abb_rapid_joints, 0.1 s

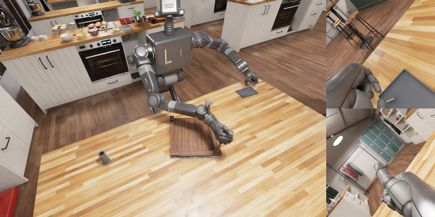R joints 51 5 -48 63 137 34 -13, 734 1 220, 74 67 -2, 67 -74 1, 0, tips 65 95 80, 22 43 72, 5 43 73, -11 41 72, -29 45 75. L joints -31 62 19 112 21 -78 86, 313 582 34, 2 5 -100, -37 -93 -6, 4, tips 17 -33 106, 18 -60 108, 7 -43 74, -10 -40 66, -21 -39 59. Torso joints 284. Base. Camera 1013 -469 850, -68 25 -69, 41 91 -7
T_ROB_R: MoveAbsJ [50.7,4.8,-47.9,63.2,136.7,33.7,-12.8], vmax, fine, tool0;
T_ROB_R: g_MoveTo 0.0;
T_ROB_R: Set_thumb [65.4,95.3,79.6];
T_ROB_R: Set_index [22.1,43.2,72.2];
T_ROB_R: Set_middle [4.6,42.5,72.6];
T_ROB_R: Set_ring [-11.4,40.5,72.3];
T_ROB_R: Set_little [-28.8,45.1,74.7];
T_ROB_L: MoveAbsJ [-30.7,62.2,18.9,111.6,21.3,-77.7,85.6], vmax, fine, tool0;
T_ROB_L: g_MoveTo 3.6;
T_ROB_L: Set_thumb [17.2,-33.2,106.3];
T_ROB_L: Set_index [18.1,-60.4,107.5];
T_ROB_L: Set_middle [6.6,-43.1,73.9];
T_ROB_L: Set_ring [-9.7,-40.1,66.1];
T_ROB_L: Set_little [-21.2,-39.0,59.5];
Set_torso [283.5];
Set_base [0.0,0.0,0.0];

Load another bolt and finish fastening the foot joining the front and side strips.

T_ROB_R: MoveAbsJ [50.8,4.9,-48.0,63.4,137.3,33.9,-13.4], vmax, fine, tool0;
T_ROB_R: Set_thumb [63.9,95.6,80.0];
T_ROB_R: Set_index [22.3,43.5,68.6];
T_ROB_R: Set_middle [4.7,43.3,69.5];
T_ROB_R: Set_ring [-11.4,40.7,69.4];
T_ROB_R: Set_little [-28.8,45.0,73.5];
T_ROB_L: MoveAbsJ [-29.7,62.1,17.8,111.1,21.0,-77.9,86.2], vmax, fine, tool0;
T_ROB_L: Set_thumb [17.1,-33.3,106.3];
T_ROB_L: Set_index [17.8,-59.7,107.7];
T_ROB_L: Set_middle [6.5,-43.3,73.6];
T_ROB_L: Set_ring [-9.8,-40.2,65.8];
T_ROB_L: Set_little [-20.9,-39.1,59.2];
